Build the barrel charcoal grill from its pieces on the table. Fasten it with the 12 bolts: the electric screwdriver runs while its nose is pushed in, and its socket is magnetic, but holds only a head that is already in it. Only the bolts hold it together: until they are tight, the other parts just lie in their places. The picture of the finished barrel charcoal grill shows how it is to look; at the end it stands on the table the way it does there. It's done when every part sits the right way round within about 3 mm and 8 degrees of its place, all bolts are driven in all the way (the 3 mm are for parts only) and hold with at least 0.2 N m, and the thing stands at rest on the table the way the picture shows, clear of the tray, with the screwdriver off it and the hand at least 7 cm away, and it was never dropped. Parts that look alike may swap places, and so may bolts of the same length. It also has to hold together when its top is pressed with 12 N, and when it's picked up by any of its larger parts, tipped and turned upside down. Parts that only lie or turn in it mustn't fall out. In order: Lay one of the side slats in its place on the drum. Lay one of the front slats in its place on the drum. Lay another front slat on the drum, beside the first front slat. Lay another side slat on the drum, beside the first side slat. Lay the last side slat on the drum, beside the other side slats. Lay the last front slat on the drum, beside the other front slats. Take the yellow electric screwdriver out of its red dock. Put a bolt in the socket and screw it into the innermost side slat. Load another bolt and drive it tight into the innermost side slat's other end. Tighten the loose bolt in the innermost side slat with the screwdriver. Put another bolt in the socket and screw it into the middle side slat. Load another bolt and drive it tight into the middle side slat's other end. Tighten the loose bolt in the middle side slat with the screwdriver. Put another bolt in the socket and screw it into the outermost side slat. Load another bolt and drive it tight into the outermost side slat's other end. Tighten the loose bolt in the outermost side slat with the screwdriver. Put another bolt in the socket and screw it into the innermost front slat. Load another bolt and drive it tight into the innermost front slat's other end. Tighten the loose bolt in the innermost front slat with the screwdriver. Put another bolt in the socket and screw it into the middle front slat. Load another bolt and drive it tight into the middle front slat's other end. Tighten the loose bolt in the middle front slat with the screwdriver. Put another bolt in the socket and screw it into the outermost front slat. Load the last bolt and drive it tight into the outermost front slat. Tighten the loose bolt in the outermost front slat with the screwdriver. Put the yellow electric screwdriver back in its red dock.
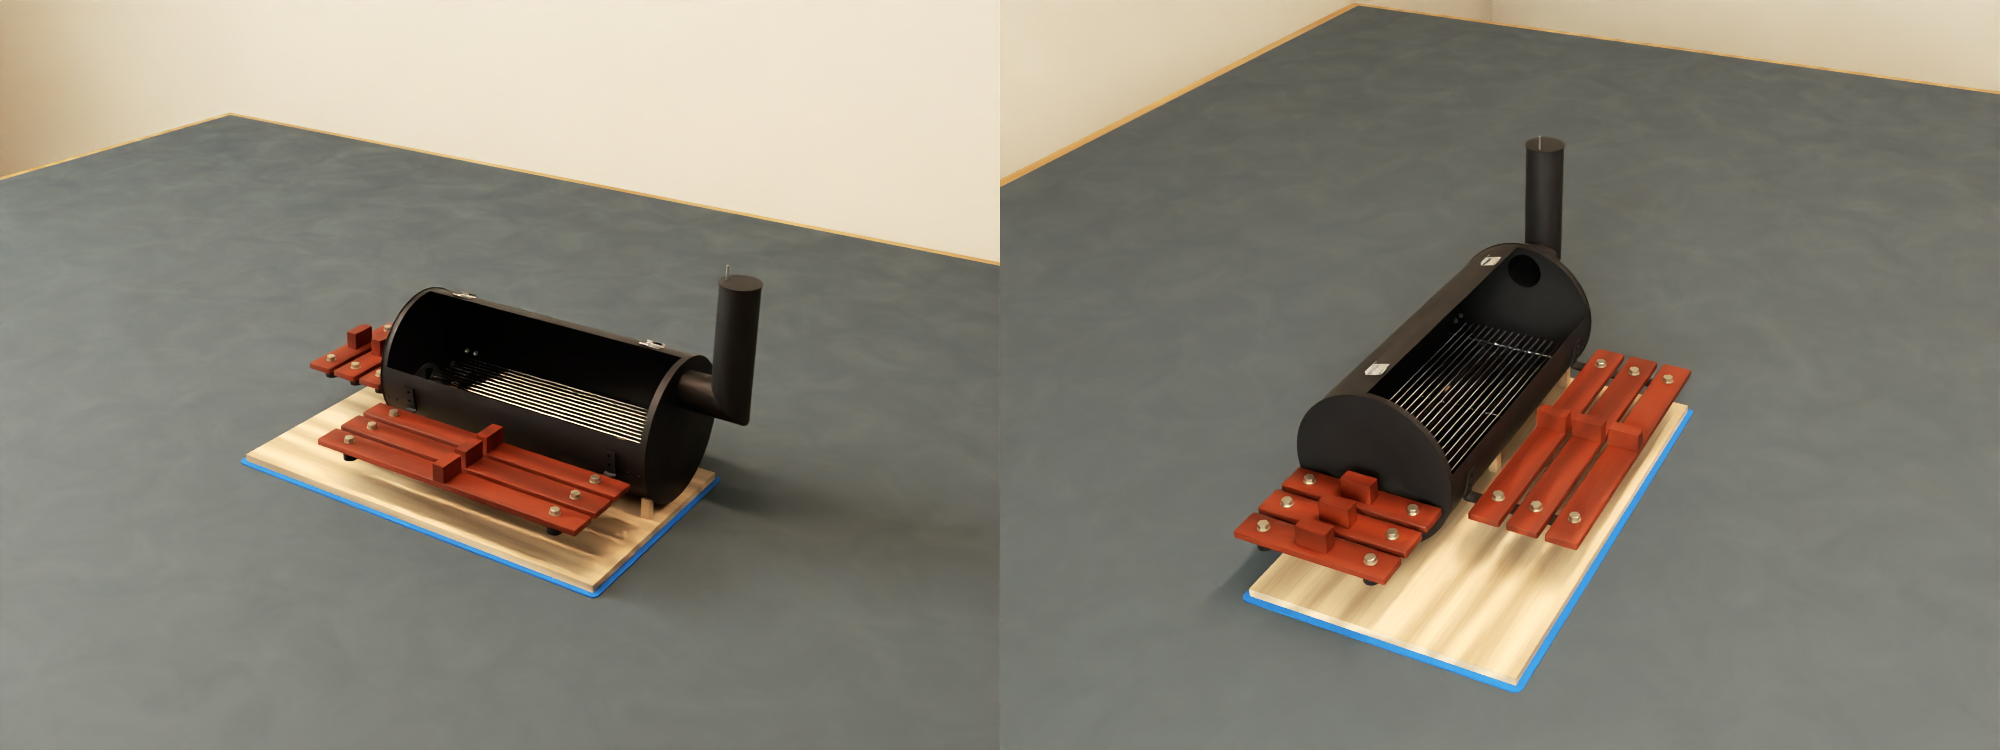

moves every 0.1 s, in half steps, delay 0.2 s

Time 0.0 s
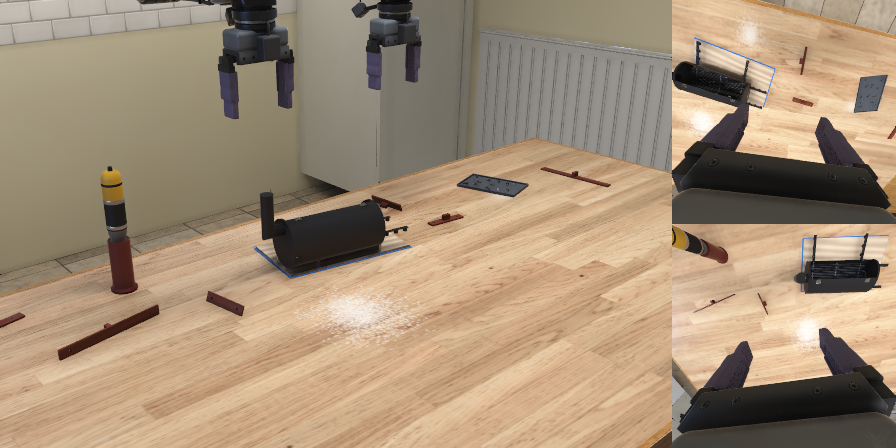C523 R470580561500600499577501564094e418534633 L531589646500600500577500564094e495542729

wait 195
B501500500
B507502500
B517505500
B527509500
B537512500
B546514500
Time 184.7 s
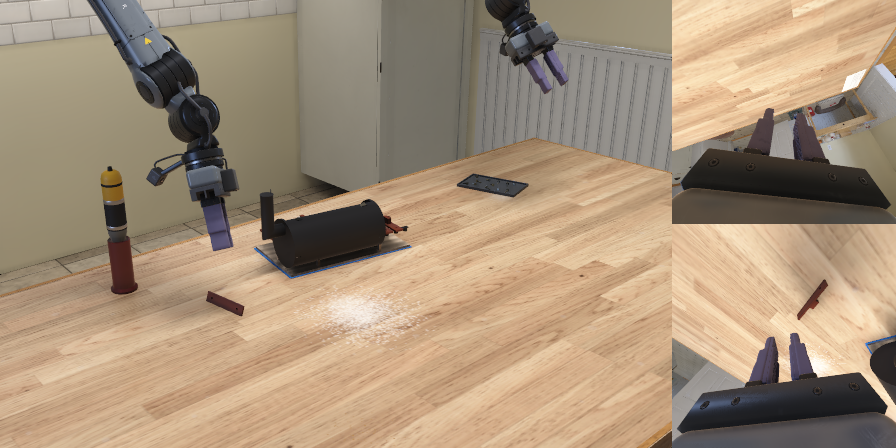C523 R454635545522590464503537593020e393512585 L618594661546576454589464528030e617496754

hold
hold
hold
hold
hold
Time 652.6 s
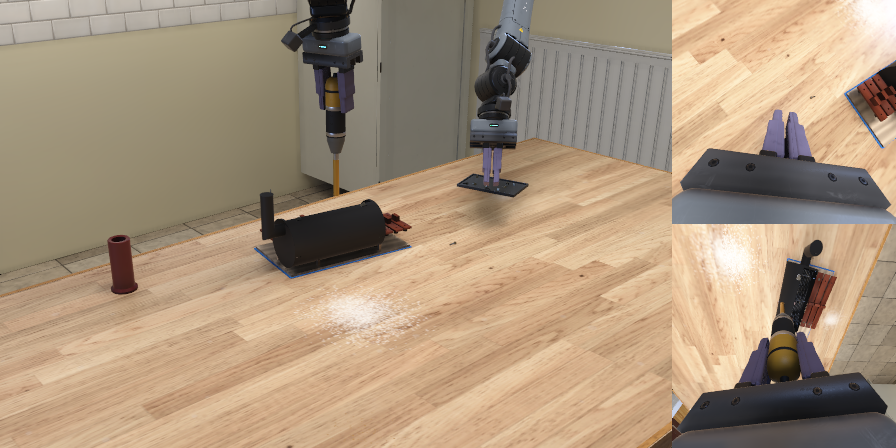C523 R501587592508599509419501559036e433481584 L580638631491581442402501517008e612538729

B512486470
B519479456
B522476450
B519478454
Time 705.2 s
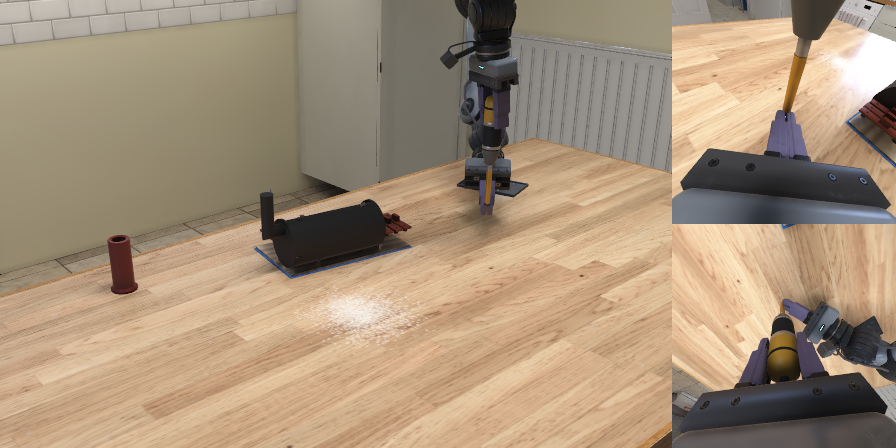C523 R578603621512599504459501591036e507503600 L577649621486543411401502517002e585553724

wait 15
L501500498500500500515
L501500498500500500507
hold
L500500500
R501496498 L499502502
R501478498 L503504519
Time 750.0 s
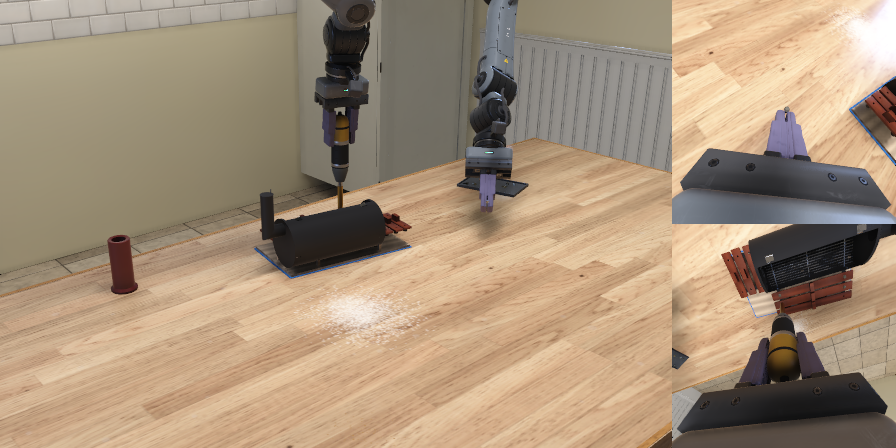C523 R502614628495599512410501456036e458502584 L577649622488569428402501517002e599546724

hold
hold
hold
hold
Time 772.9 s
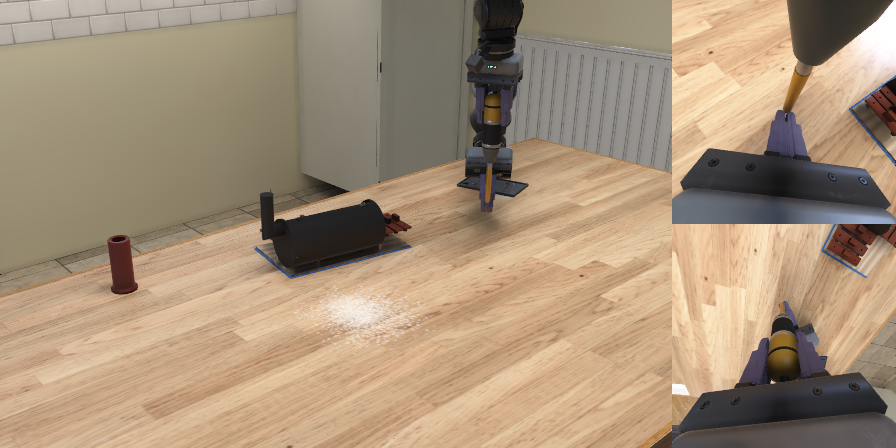C523 R577602621506599511411501546036e509502601 L577649622488569429402501517002e599546724

R500498500500524500500
R501498498500524500500e497500497
R501498498500526500500
R503498499500524500500
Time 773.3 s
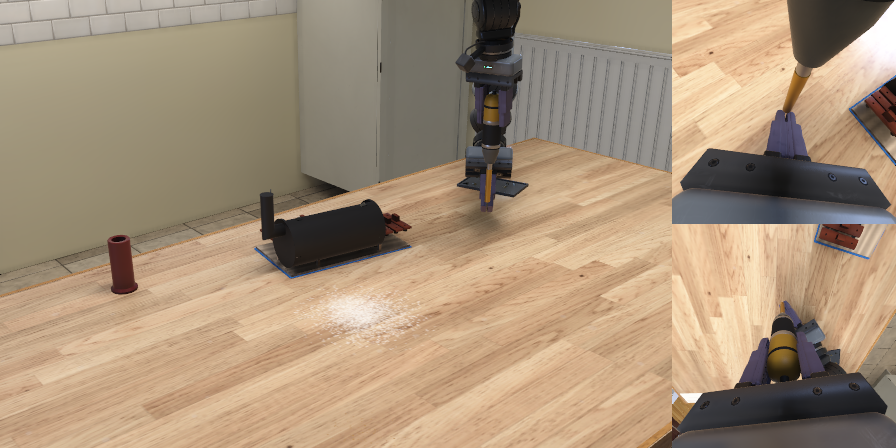C523 R577602621509599510422501562036e507504600 L577649622488569428402501517002e599546724

R501498498500524500500
R501498498499524502500
R501498498499524502500
R502498501500524500500
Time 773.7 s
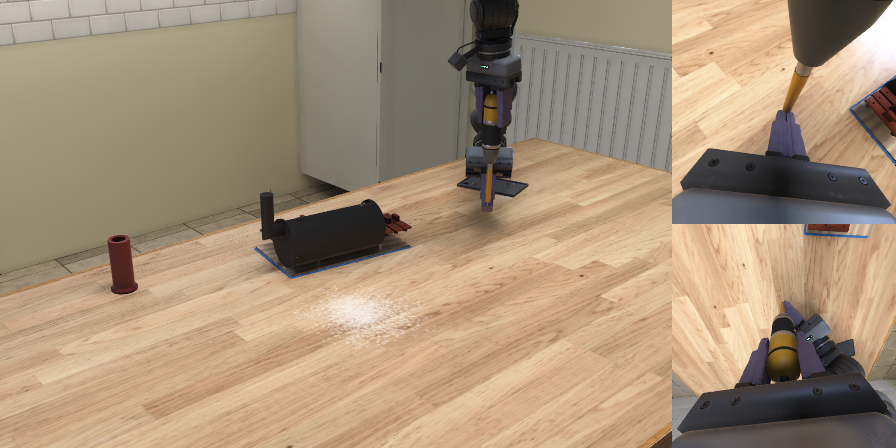C523 R577602621510599508435501576035e506505600 L577649622488569428402501517000e599546724

R501498498500526500500
R501498498500526500500
R501498498500524500500
R500498500500524500500
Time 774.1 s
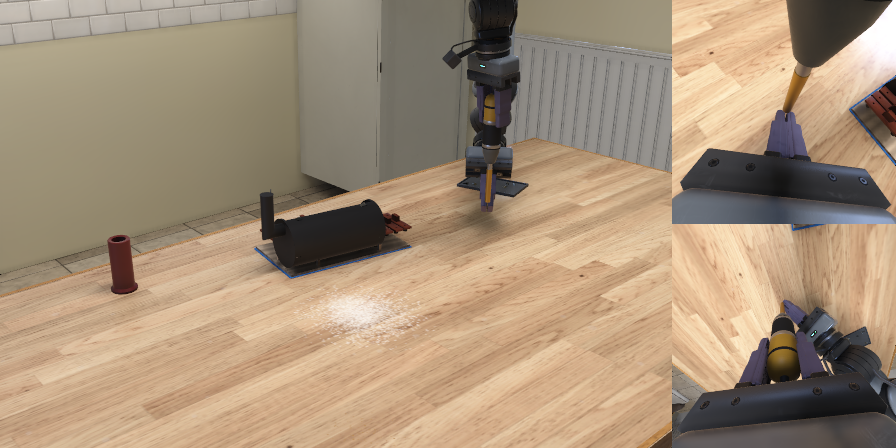C523 R577602621511599506451501587036e504507600 L577649622488569428402501517002e599546724

R500498500500524500500
R501498498500524500500
R503498499500524500500
R501498498500526500500
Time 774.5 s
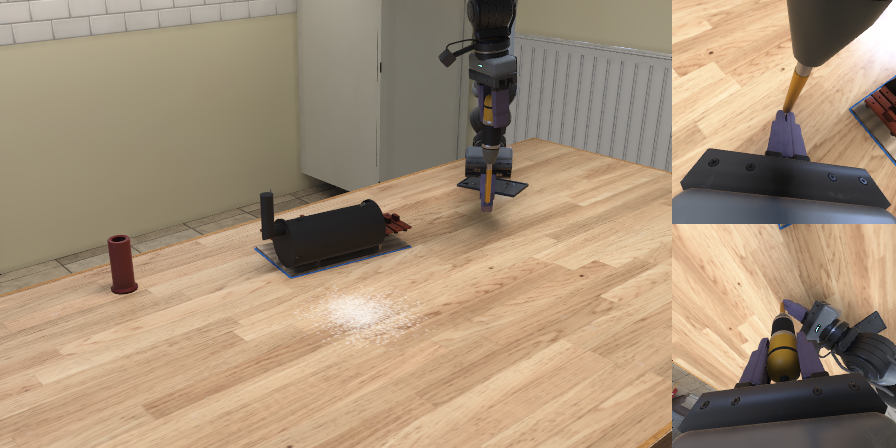C523 R577602621513599503468501595036e503509600 L578649622488569428402501517000e599546724

R500498500500524500500
R500498500500516500500
hold
hold
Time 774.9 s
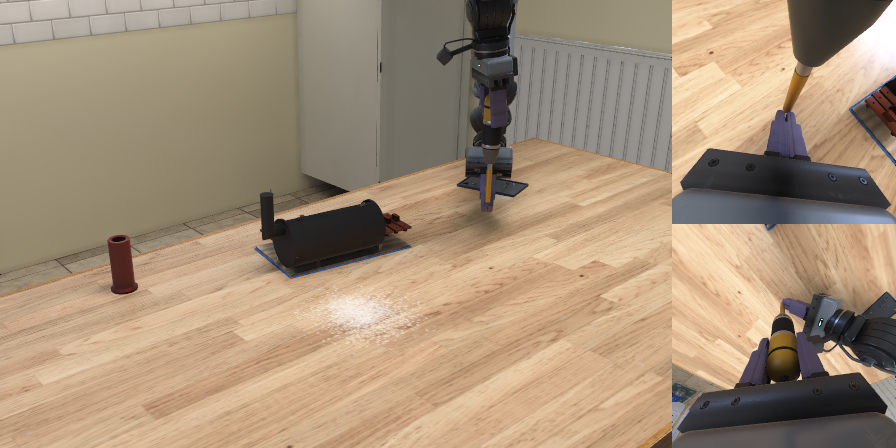C523 R577602621513599501484501599036e503510600 L577649622488569428402501517002e599546724

hold
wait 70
R501498498500494500500
R500498500500484500500
R500498500500474500500e506486496
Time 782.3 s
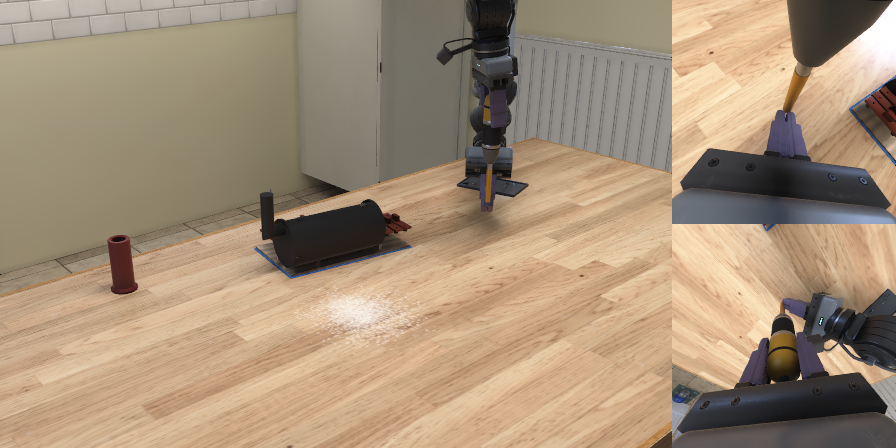C523 R577602621513599501483501599036e503510600 L577649622488569428402501517002e599546724

R500498500500468500500
R500496500500466500500
R500498500500474500500
R502500501500490500500
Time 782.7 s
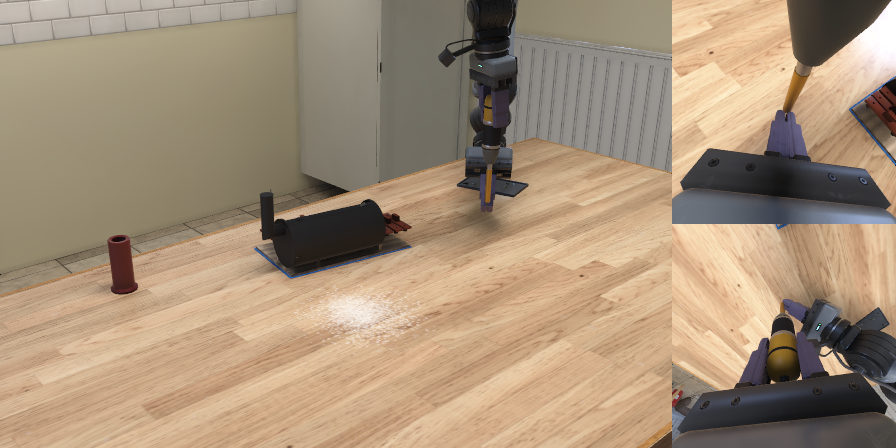C523 R577602621512599504461501592036e504508600 L577649622488569428402501517001e599546724

R500500500500504500500
hold
hold
hold
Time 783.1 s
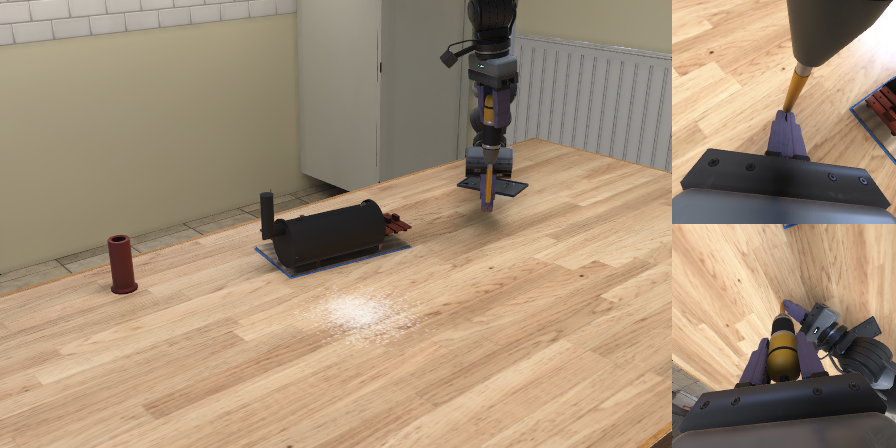C523 R577602621512599505459501591036e504508600 L578649622488569429402501517001e599546724

hold
hold
hold
hold
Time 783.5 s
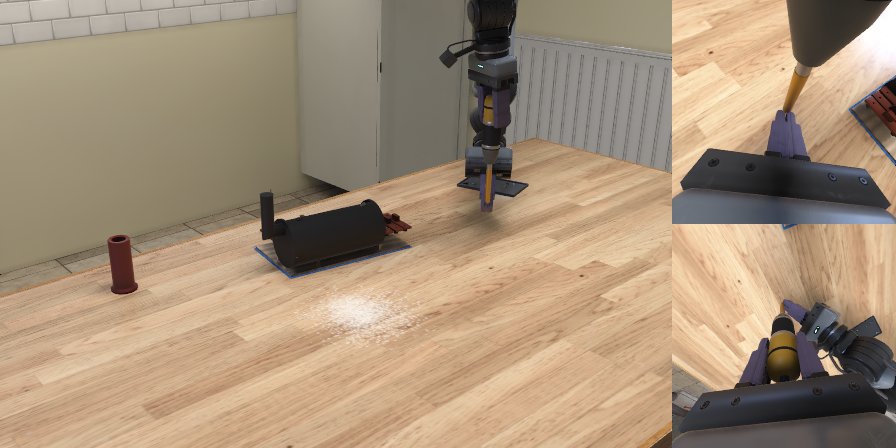C523 R577602621512599505459501591036e504508600 L577649622488569429402501517001e599546724

hold
hold
hold
hold
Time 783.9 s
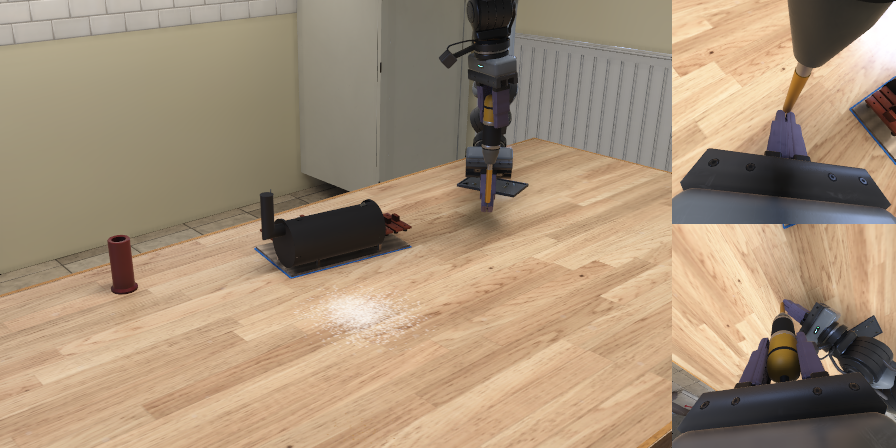C523 R577602621512599505459501591036e504508600 L577649622488569429402501517001e599546724

hold
hold
hold
hold
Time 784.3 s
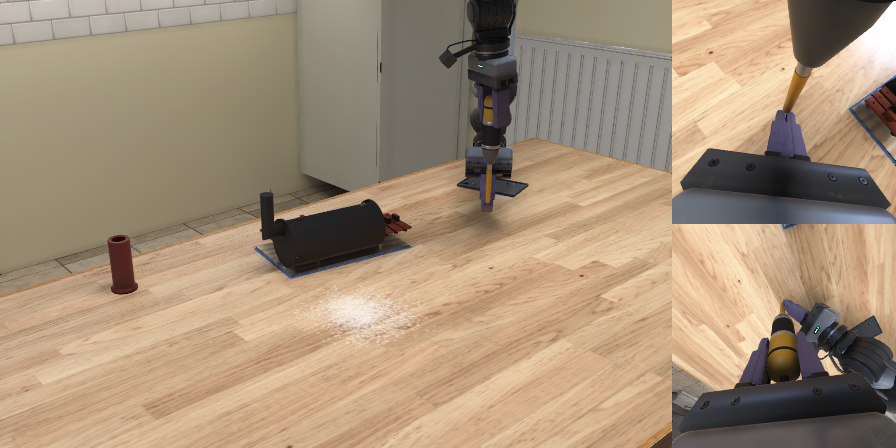C523 R577602621512599505459501591036e504508600 L577649622488569429402501517001e599546724

hold
hold
hold
hold
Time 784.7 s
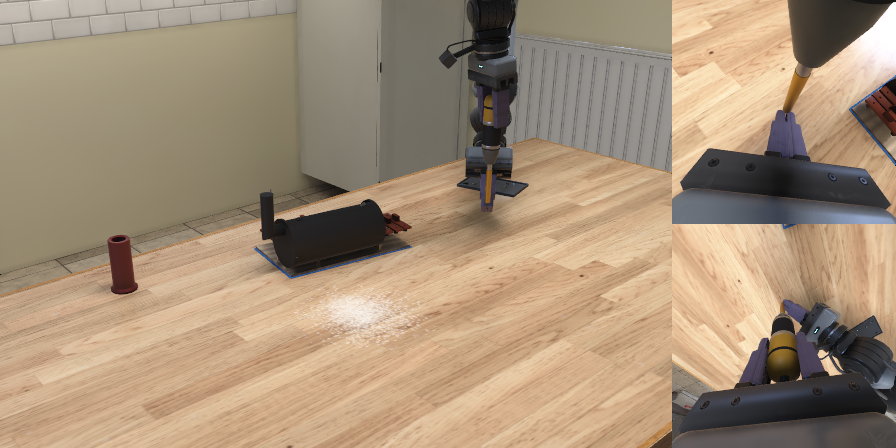C523 R577602621512599505459501591036e504508600 L577649622488569429402501517001e599546724

hold
hold
R502498501500500500500 L500500500500500500515
L500500500500500500508
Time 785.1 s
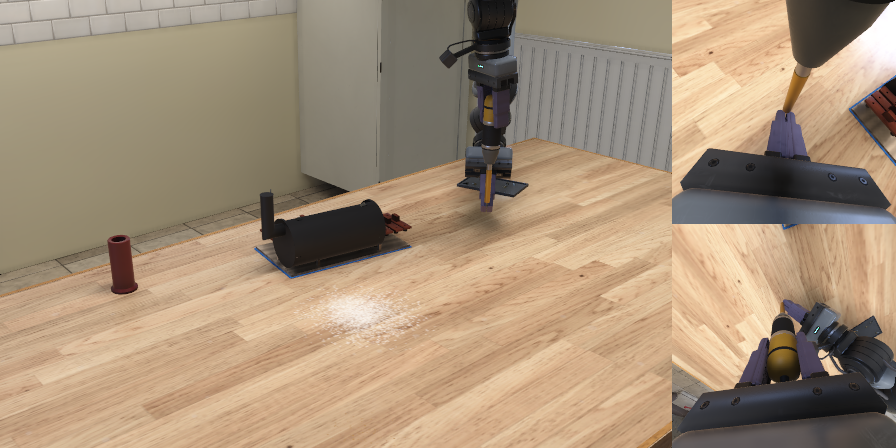C523 R577602621512599505459501591036e504508600 L577649622488569428402501517001e599546724

hold
hold
R499490497 L502500507
R498468499 L506496528
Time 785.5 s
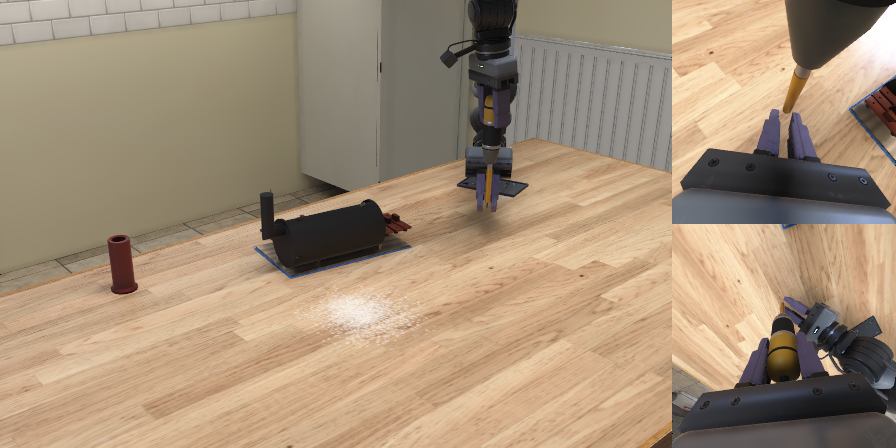C523 R577602621512599505459500591036e504508600 L577649622488569428402501517008e599546724

R488450502501500496500 L514494553502494505500
R460452510504496491500 L521498573506482517500
R425468516507492488500 L519502576509474527500
R404490520510492485500 L518504565511468532500
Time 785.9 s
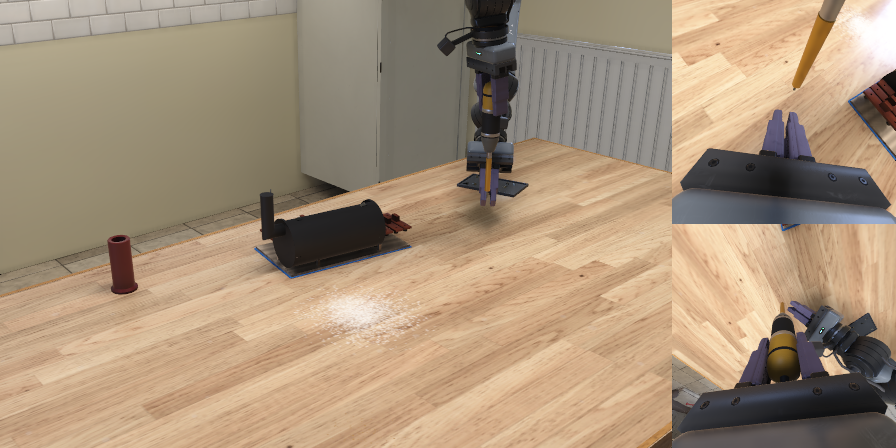C523 R573594622515599506458501591036e497505595 L580648633489570429401495511009e604545734

R399506523510490485500e374510466 L520502549512464535500
R397512522507488488500 L516504541513462537500
R397510522506488491500 L515504538513460537500
R394508523503488497500 L514504536514460536500
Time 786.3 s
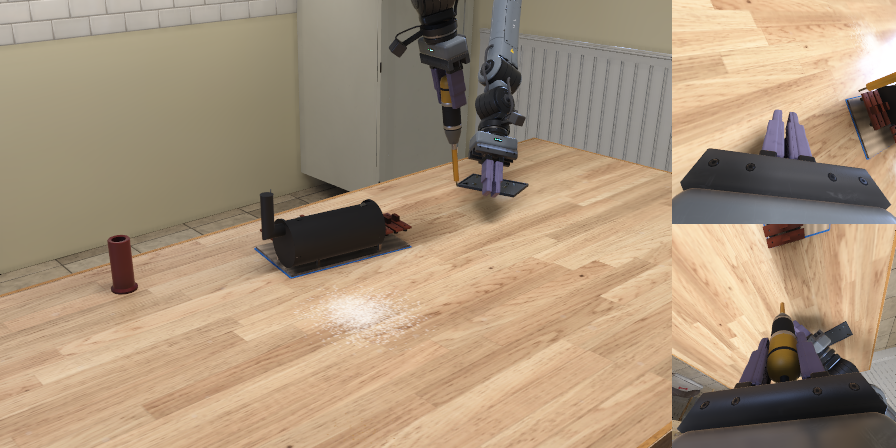C523 R551594626526596513451501587036e471507587 L584648645488573433406469483009e606544745

R393504520499488502500 L512504535513462533500
R393500516496488505500e425482499 L514502536513462533500
R393498516494488509500 L514502536513460533500
R393498516492488514500 L515502534513458533500
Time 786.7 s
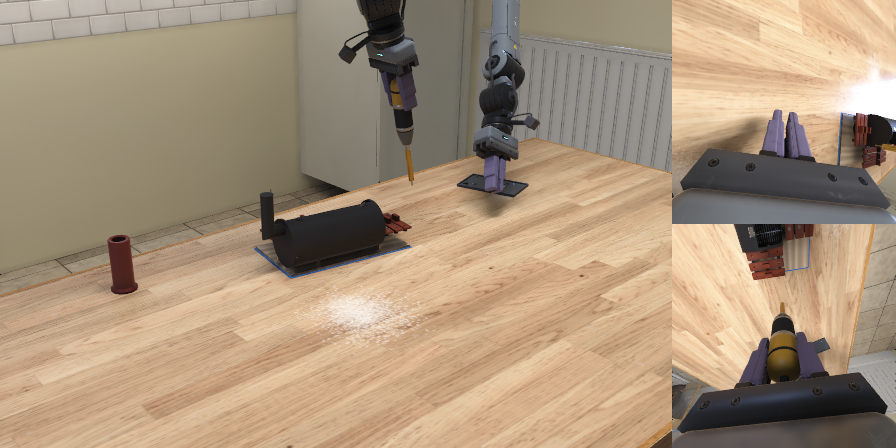C523 R528595630524596515444501583036e450505586 L586649653488576437427450453009e606544753

R393504514490490515500 L513502533515460534500
R408522511490492515500 L515500534513460533500
R427536510491494512500 L515500534514458531500
R463538507495496507500 L513502537514458531500
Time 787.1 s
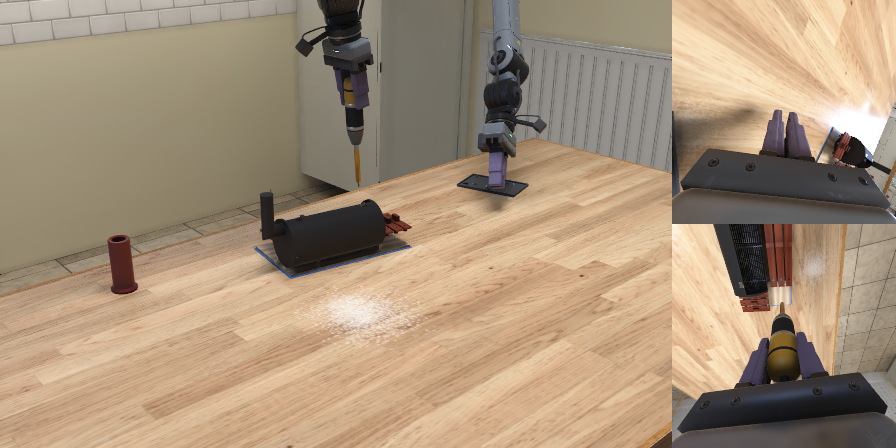C523 R505597633513599509437501578036e439504587 L590649660488579440460441430009e605544759

R487530501 L514500536514458531500
R501518498 L515498534514458529500
R500508500 L514498536514456529500
R500502500 L511500537514456529500
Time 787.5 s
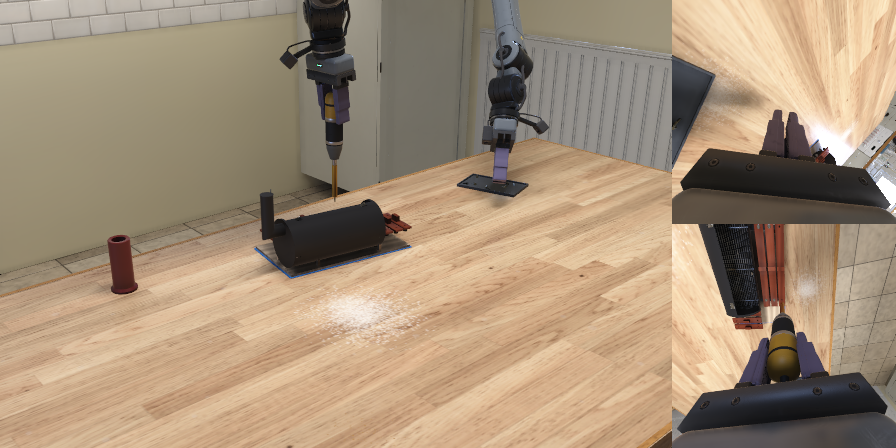C523 R500605634510599508436501577036e438507589 L593648669487583445505445416009e605543766

L513500537512456529500
L514498536512456529500
L513498537515456527500
L515498538515456527500
